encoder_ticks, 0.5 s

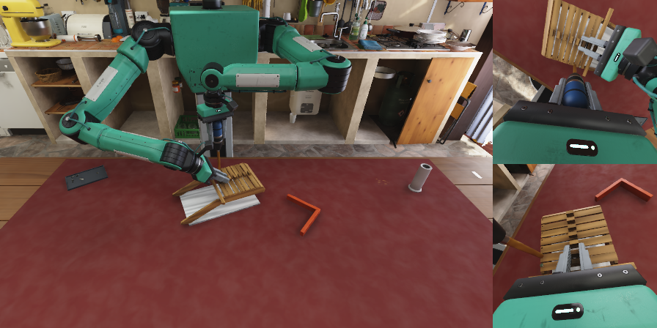R joints 43 43 -67 106 -88 54 -55, 475 -55 99, -11 74 -66, 99 15 0, 17. L joints 84 11 -91 114 -97 91 120, 403 -61 232, 1 0 -100, 29 -96 0, 36. Torso joints 684. Base. Camera 1194 -165 700, -77 21 -60, 25 97 1
2532,2538,1284,3260,1051,2660,1425,17,3003,2169,1011,3342,950,3080,3415,36,684,0,0,2048

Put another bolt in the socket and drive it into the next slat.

2531,2536,1279,3256,1044,2660,1426,0,2997,2172,1006,3340,943,3074,3411,0,683,0,0,2048
